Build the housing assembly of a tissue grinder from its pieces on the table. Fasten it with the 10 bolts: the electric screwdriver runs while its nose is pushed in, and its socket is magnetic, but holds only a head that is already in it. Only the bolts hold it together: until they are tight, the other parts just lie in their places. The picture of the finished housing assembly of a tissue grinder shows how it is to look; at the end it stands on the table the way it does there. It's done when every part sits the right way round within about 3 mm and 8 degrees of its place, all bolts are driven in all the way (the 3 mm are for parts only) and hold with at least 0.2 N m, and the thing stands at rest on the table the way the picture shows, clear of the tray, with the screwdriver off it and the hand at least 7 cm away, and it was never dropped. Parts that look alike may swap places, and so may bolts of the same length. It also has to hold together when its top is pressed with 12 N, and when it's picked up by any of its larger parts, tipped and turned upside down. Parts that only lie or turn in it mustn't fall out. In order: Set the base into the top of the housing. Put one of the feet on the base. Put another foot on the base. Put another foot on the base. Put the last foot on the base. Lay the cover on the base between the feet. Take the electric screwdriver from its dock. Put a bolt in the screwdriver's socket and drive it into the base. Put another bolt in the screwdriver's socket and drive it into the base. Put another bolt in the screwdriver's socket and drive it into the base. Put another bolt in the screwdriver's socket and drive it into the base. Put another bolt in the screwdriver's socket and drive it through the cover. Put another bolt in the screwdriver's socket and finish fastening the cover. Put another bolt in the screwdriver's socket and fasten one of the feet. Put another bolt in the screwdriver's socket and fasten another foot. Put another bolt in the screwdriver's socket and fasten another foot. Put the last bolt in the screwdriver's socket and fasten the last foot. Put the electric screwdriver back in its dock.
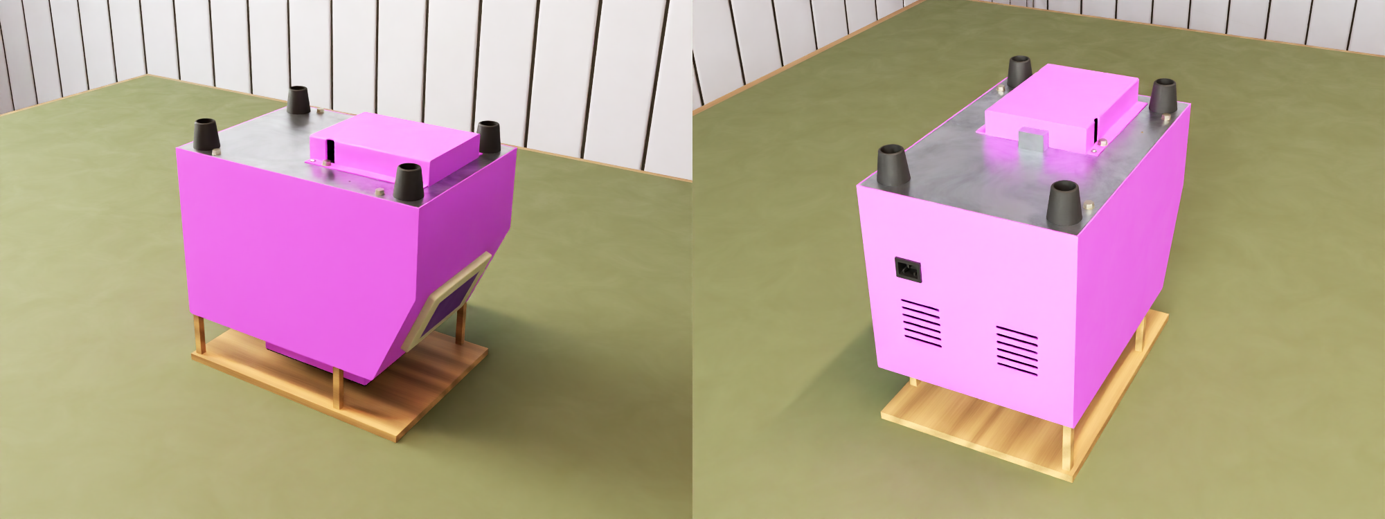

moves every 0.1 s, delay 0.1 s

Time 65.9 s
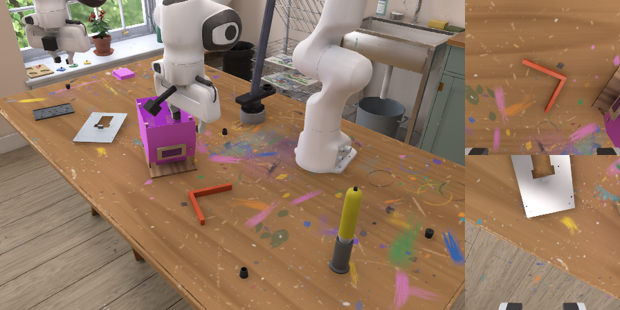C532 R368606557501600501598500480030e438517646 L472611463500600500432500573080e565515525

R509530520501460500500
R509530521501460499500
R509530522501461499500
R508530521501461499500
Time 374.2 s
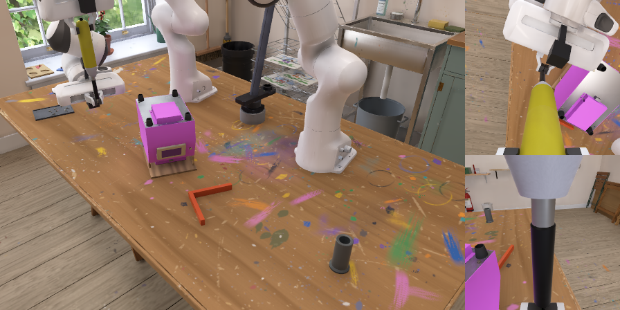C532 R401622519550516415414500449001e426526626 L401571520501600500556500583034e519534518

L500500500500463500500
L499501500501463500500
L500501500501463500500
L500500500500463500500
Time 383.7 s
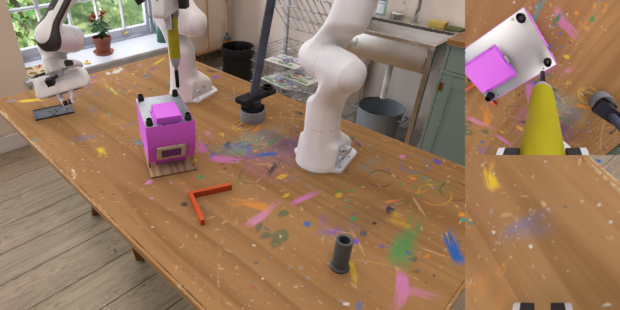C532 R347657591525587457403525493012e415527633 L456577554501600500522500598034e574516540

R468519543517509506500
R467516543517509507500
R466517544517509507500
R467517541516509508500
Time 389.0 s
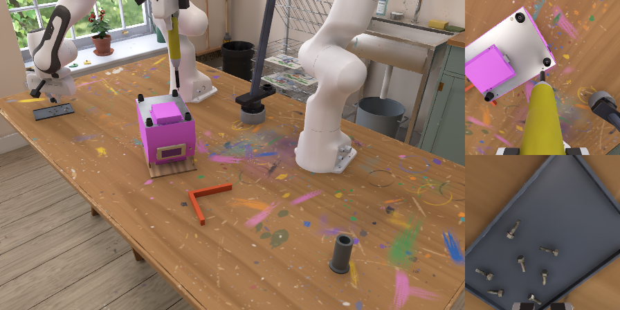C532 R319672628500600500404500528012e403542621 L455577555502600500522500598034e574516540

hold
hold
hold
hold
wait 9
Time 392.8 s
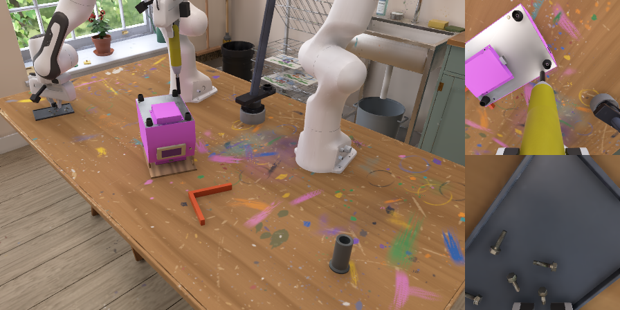C532 R319678628500600500407500535012e400545619 L456583555502600500522500598034e574516540

R500504500 L500503500
R500503500500500500497 L500502500
L500501500
L500500500
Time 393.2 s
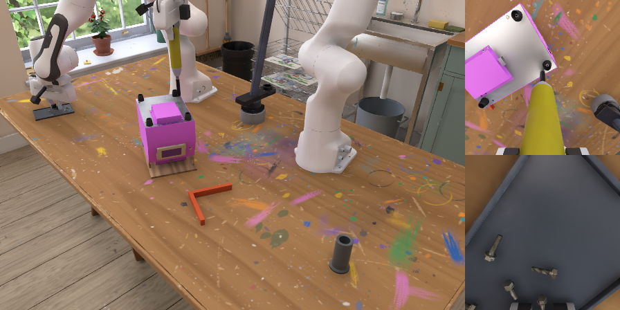C532 R318679628500600500407500536015e400547619 L456584555501600500522500598034e573516540

hold
hold
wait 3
R500500500500500500503
hold
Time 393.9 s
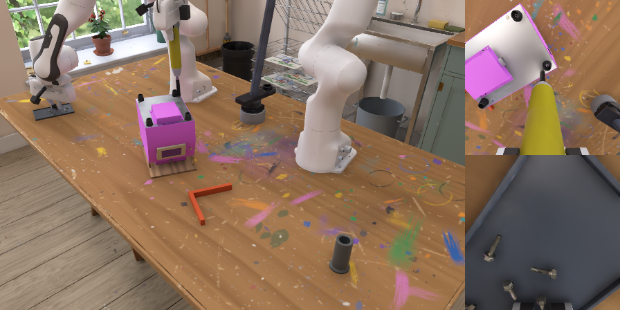C532 R318679628500600500407500536012e400547619 L456585555501600500522500598034e573516540

R500500500500500500497
hold
hold
hold
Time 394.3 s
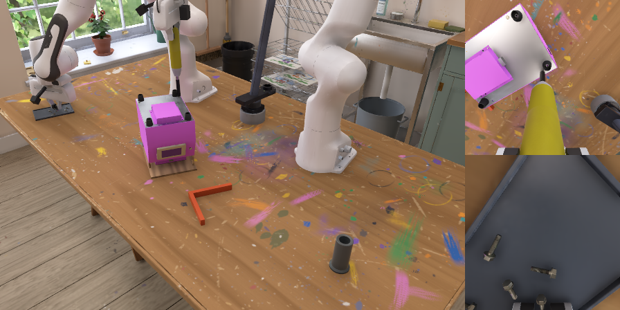C532 R318679629500600500407500536011e400547619 L456585555501600500522500598034e573516540

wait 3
R500500500500500500503
R500500500500500500497
L500500500
hold
R500500500500500500497 L501501500
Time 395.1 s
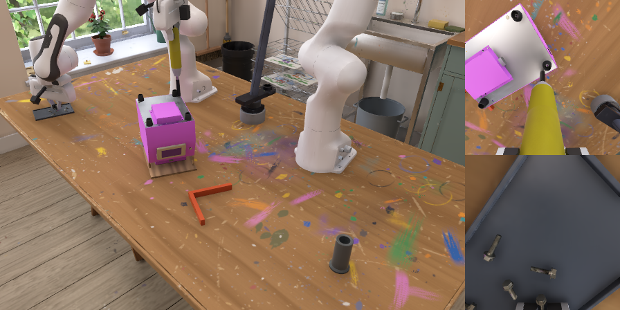C532 R318679629500600500407500536007e399547619 L456585555501600500522500598034e573516540

L501503500
L500504500
L500505500
L500505500
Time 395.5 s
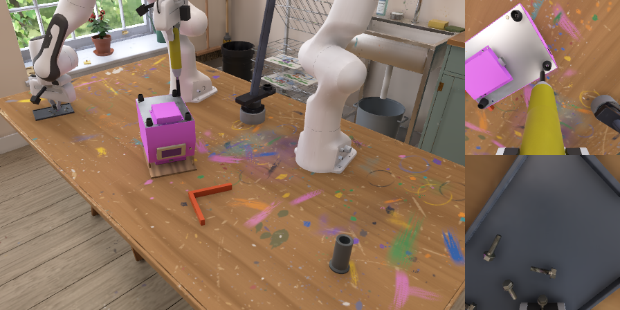C532 R318679629500600500407500536002e399547619 L456585555501600500522500598034e573516540

hold
hold
hold
hold
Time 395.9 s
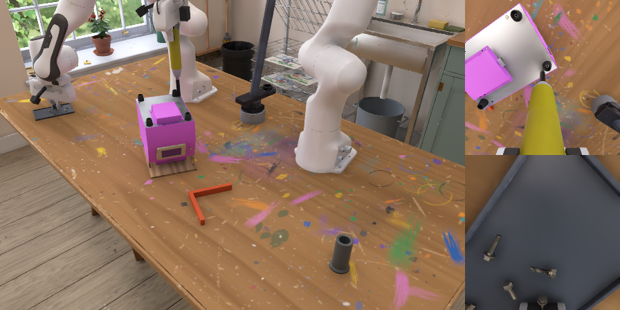C532 R318679629500600500407500536002e399547619 L456585555501600500522500598034e573516540

L500504500
hold
R500499500 L500504500
R500494500
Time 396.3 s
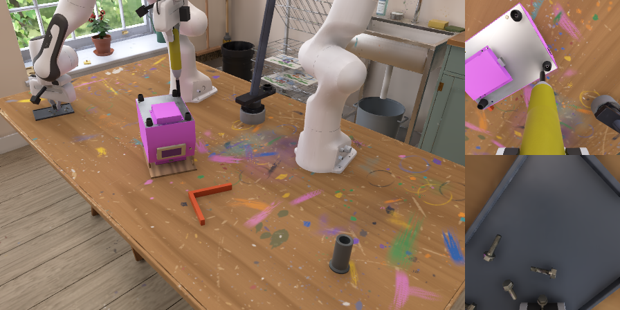C532 R318679629500600500407500536002e399547619 L456586555502600500522500598034e573516540

R500488500
R502481498499499499500 L500504500
R505476495498498498500
R509474488495496497500
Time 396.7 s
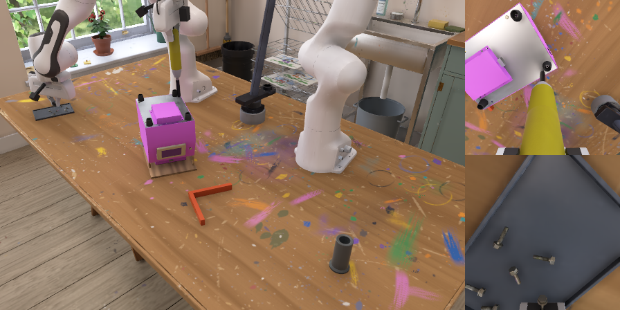C532 R319674628500600499406500535002e402543620 L455586555502600500522500598034e573516540

R516476482492494495500
R524478472488492494500 L500504499
R532478463484489492500
R535478458482488492500 L500505499
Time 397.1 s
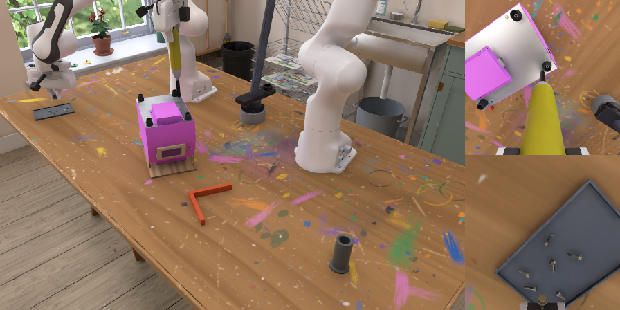C532 R325664620506599488404510527002e408534626 L455586555502600500522500598034e573516540

R534477456481488492500 L500504500
R534478457481489493500
R533479458480489494500 L501504500
R534480458479489494500
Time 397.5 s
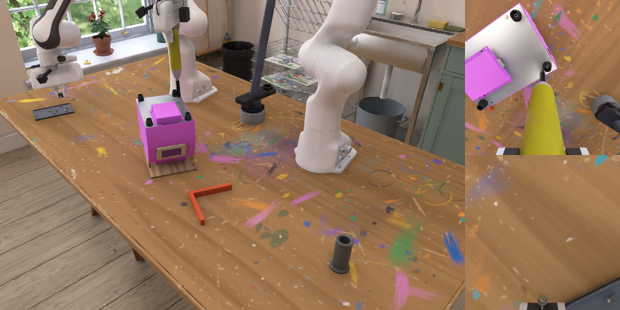C532 R340654602520591465403523505002e415527635 L455586555502600500522500598034e573516540

R534479458479489495500
R533478458479490496500 L501504500
R532477460478491496500
R533479461478492496500 L501504501
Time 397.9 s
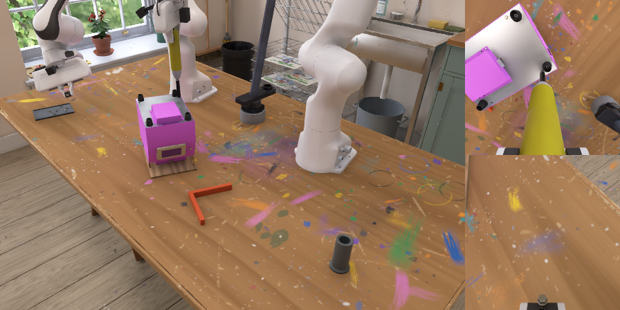C532 R354645584533576444406527481002e419524638 L456586555501600500522500598034e573516540

R533480460477492497500
R534479458477493498500
R534477459477494498500
R534476460477494498500 L500504500
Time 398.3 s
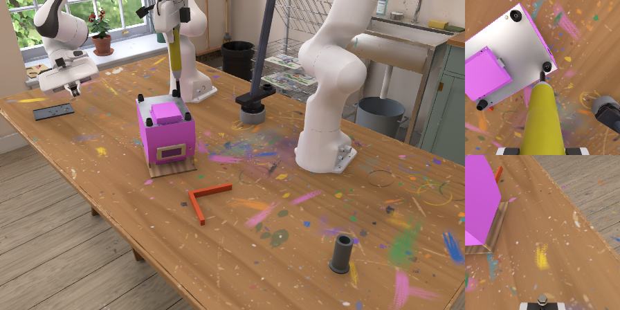C532 R368636567543553427410520462002e421523639 L456586555501600500522500598034e573516540

R532477463477495499500 L501505500
R529478466478497499500
R525481471481498499500 L501504500
R517487479487499499500
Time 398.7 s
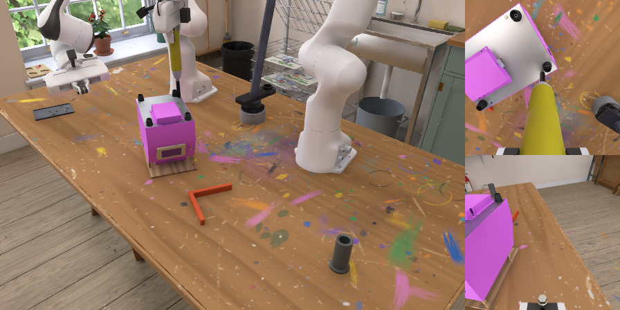C532 R382626551549527417413506451002e423523637 L456587555501600500521500598034e573516540

R510493487492499499500 L500504499
R504497493
hold
hold
